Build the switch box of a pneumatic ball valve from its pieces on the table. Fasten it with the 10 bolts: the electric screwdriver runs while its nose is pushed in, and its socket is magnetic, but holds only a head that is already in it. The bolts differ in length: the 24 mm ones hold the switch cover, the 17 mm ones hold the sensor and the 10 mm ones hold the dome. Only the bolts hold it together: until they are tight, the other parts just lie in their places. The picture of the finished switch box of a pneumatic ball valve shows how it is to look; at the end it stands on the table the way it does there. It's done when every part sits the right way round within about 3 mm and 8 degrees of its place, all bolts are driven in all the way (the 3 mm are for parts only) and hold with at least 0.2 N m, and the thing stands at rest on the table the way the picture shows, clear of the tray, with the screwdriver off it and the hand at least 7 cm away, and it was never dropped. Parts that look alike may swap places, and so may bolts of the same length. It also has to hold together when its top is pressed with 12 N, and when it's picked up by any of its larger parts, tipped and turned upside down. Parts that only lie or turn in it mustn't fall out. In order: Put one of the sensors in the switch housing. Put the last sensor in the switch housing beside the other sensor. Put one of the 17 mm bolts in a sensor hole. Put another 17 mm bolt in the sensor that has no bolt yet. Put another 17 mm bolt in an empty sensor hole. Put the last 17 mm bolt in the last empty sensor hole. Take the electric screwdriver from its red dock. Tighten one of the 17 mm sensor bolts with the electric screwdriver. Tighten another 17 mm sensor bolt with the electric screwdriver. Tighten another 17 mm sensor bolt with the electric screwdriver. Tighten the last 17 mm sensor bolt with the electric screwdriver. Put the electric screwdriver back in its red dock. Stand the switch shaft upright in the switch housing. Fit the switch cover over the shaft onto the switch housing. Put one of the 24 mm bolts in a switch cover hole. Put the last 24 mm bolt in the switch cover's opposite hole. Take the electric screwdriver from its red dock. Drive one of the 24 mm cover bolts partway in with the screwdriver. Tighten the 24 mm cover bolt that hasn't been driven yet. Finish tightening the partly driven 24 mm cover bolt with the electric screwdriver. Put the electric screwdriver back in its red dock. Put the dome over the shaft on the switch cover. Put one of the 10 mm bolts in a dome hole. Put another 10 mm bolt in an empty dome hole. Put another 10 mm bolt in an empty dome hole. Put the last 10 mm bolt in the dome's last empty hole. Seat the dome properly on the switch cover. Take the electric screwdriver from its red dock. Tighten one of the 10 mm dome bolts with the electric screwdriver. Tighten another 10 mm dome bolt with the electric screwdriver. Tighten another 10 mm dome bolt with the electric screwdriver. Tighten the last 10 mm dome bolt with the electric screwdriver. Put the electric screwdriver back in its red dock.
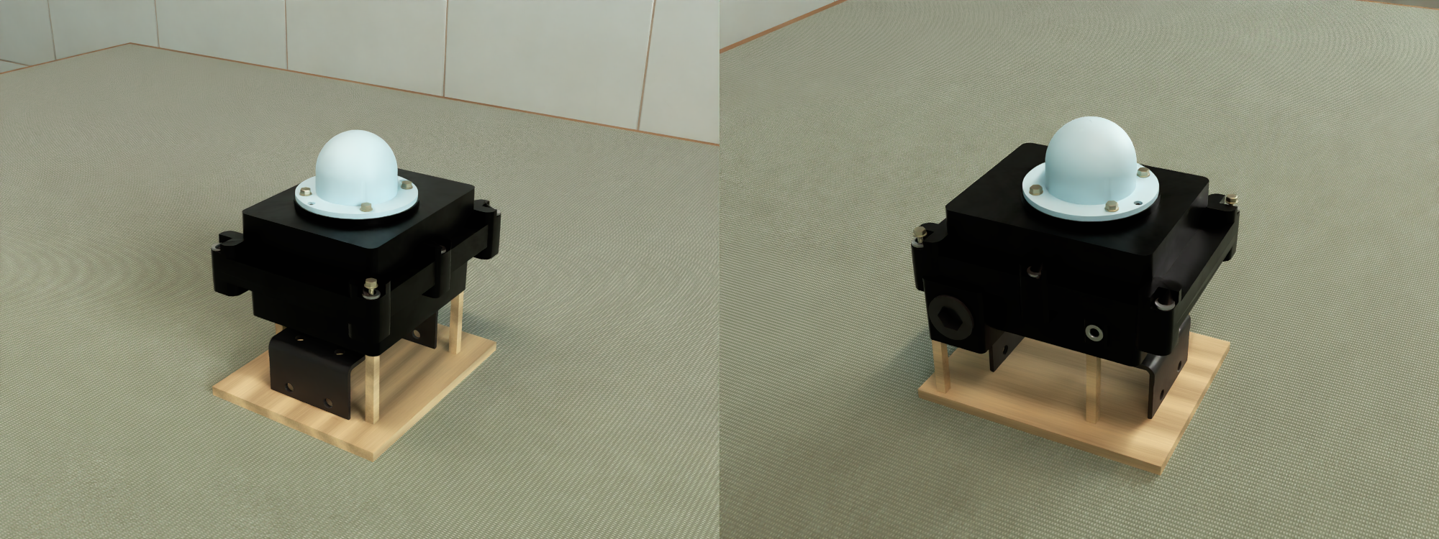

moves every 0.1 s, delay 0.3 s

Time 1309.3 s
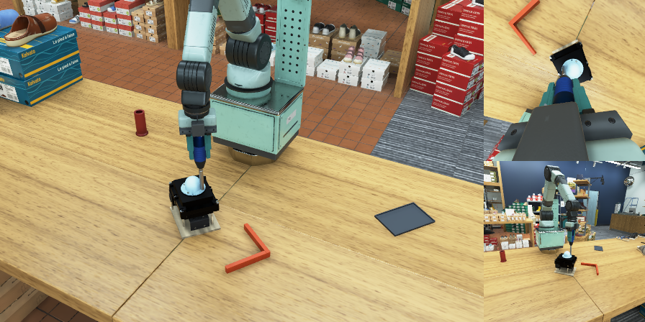C535 R471689520501600500401501489033e484574578

hold
hold
hold
hold
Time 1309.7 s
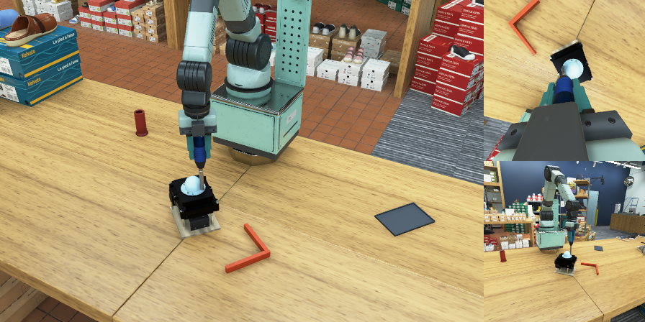C535 R472689520500600500401500489033e484574578

R500503500
hold
hold
hold
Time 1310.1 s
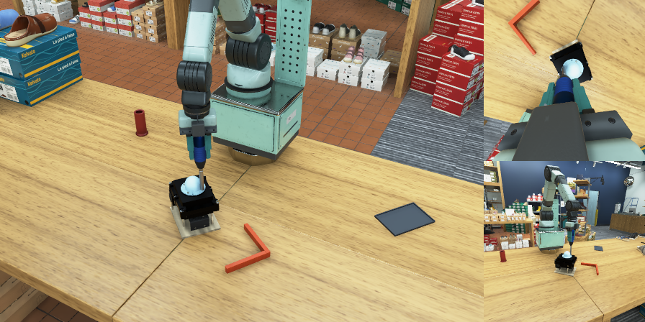C535 R472689520500600500401500489033e484574578

hold
hold
R500503500
hold
